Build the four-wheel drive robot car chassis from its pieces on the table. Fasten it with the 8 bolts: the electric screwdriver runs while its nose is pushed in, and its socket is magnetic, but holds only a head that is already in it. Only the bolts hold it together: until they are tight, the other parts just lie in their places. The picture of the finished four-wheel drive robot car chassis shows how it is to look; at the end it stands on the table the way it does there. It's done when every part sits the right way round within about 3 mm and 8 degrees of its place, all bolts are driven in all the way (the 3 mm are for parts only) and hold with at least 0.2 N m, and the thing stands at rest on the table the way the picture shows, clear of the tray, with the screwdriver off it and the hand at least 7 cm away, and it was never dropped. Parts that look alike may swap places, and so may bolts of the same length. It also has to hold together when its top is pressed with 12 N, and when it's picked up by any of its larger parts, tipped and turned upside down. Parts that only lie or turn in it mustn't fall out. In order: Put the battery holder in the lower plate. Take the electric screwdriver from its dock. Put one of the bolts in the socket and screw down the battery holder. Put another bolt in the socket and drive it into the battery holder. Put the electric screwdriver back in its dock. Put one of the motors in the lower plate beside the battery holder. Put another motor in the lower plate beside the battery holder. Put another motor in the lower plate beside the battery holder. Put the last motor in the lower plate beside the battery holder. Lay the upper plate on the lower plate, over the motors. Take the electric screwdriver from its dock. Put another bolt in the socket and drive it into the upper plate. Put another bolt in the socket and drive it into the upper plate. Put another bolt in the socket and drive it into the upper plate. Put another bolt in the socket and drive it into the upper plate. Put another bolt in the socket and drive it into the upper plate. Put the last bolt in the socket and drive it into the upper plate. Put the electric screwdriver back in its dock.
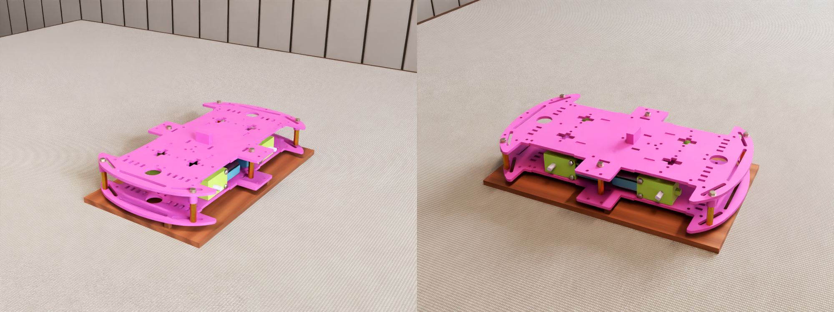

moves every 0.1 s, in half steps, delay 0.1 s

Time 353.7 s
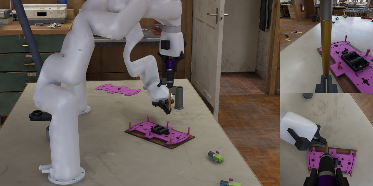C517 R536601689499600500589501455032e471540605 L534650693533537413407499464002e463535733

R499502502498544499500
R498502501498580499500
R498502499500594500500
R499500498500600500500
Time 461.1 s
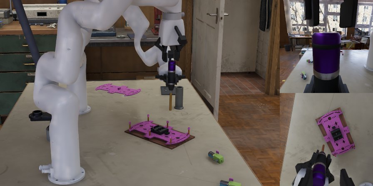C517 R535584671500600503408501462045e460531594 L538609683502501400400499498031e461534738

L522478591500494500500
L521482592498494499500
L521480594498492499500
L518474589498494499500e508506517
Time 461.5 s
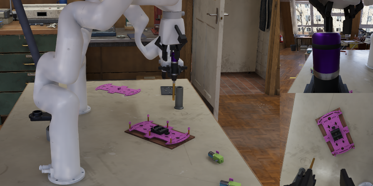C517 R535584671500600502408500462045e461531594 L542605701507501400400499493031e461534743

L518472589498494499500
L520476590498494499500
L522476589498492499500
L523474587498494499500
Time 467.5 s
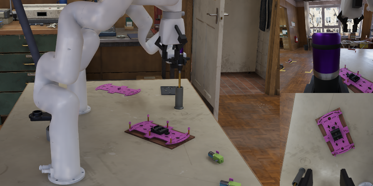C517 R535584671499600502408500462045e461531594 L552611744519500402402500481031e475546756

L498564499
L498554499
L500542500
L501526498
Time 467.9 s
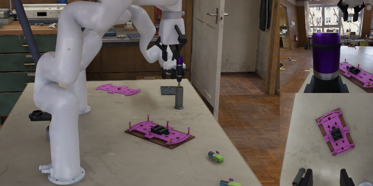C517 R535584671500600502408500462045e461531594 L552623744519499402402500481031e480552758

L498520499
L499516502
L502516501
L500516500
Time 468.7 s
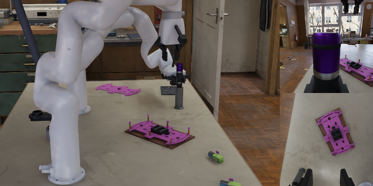C517 R535584671499600502408500462045e461531594 L552630744519500402402501481031e482556759

hold
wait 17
L498500499500500500521
hold
hold
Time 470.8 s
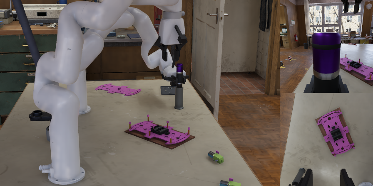C517 R535584671499600502408500462045e461531594 L552630744519500402402501481033e483556759

L500500500
hold
hold
L500502508
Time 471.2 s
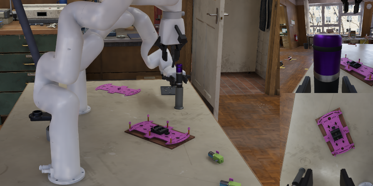C517 R535584671499600502408500462045e461531594 L552630744519500402402501481052e482556759

L497500518
L492500537
L490500555
L487502565
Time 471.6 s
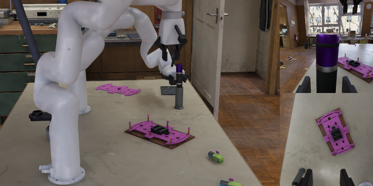C517 R535584671500600502408500462046e461531594 L550631751519500402402501481052e482558763

L488500563e504524526
L493498550
L496500532
L497500518
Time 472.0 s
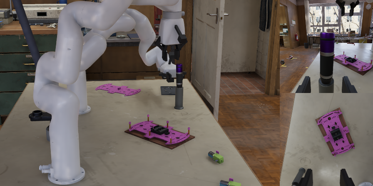C517 R535584671500600502408500462046e461531594 L548630763519500402402501481052e483562768

hold
hold
hold
hold
L500500500
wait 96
R500500500500498500485
R503502495500492500500
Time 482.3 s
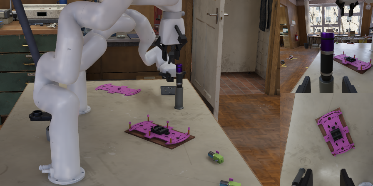C517 R535584671499600502408500461045e461531594 L548630763519500402402501481052e483563768

R507504489501484498500
R512508476501470498500
R516510463501454498500
R521514452501444496500
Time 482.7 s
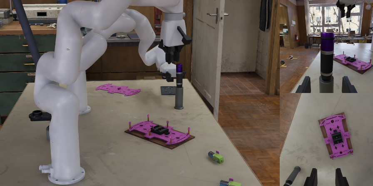C517 R537586666500600502419502441030e460530591 L548630763519500402402501481052e483563768

R521516450501438496500
R524516448501438496500
R526516447501438496500
R528514449501438496500
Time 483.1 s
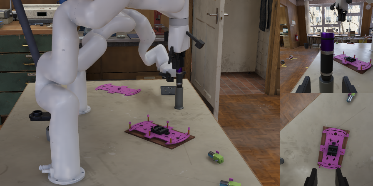C517 R543590653502600504461505408030e457528586 L548630763519500402402501481052e483563768

R526518449499436496500
R528522447500438494500
R527524451500438494500
R526526447498436493500
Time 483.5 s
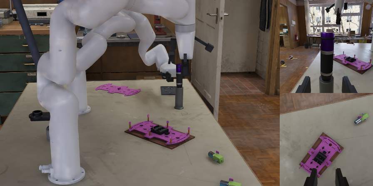C517 R549595641505600505509505401031e456528583 L548630763519500402402501481052e483563768

R524528446498436493500
R524534448497436495500
R526534449497438495500
R526538449498438493500
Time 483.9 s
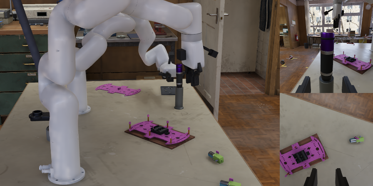C517 R554601631506600505550502413030e455527581 L548630763519500402402501481052e483563768

R525540451498438493500
R526544449498436493500
R526546449498438493500
R527548445498436493500
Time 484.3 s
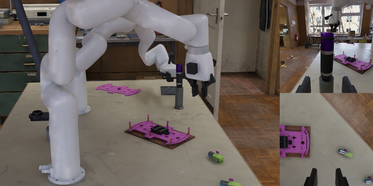C517 R560611620508599507585497447031e457528580 L548630763519500402402501481052e483563768

R524548448496438493500
R522550448496438493500
R520552449496438493500
R523556446494438492500
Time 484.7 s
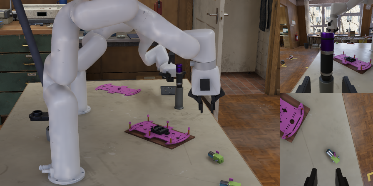C517 R565622608510599508599491492031e461529579 L548630763519500402402501481052e483563768

R525556451494438492500
R525558451496438491500
R525558451496442491500
R521560466496454493500e535516507
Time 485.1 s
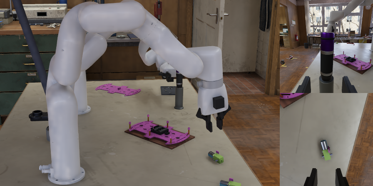C517 R571635596512599509591485538031e468531579 L548630763519500402402501481052e483563768

R517558482497470495500
R509544496499486498500
R506528500
R503514505
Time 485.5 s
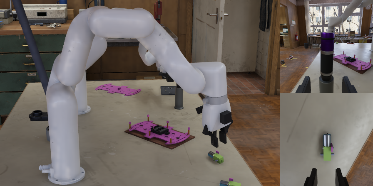C517 R574645594513599510585484551031e474534580 L548630763519500402402501481052e483563768

hold
hold
hold
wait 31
R500504500
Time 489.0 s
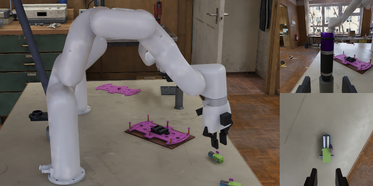C517 R574646594513599510585484551030e475534580 L548630763519500402402501481052e483563768

R501512502
R502526507500498500500
R504542507
R502548507
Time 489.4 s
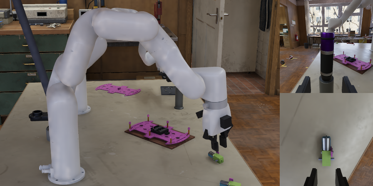C517 R574653596513599510584484551031e478536581 L548630763519500402402501481052e483563768

R503540505
R505528505
R503522503
R502516501
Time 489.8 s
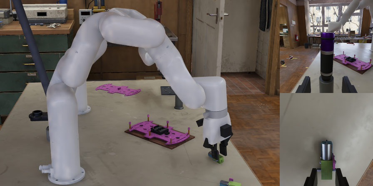C517 R575659596513599510584484551031e482539582 L548630763519500402402501481052e483563768

hold
R500502500
R500502500500500500478
hold
